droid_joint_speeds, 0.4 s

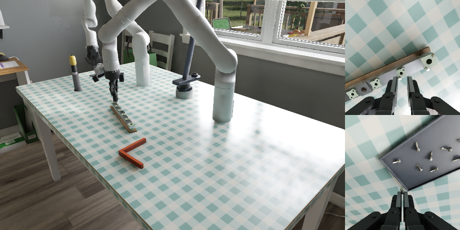R joints -54 42 33 104 -37 61 -3, 220 -691 830, 15 26 -95, -93 35 -5, 2. L joints 52 43 8 87 -13 51 -1, 404 -77 848, -5 -6 -100, -60 -80 7, 15. Camera 981 1032 1339, -59 -68 -44, -76 65 -1

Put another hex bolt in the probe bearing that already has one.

[0.21, -0.45, -0.09, 0.12, 0.40, 0.01, 0.46, 1.00, -0.26, -0.10, -0.08, 0.04, -0.46, 0.03, -0.27, 0.82]
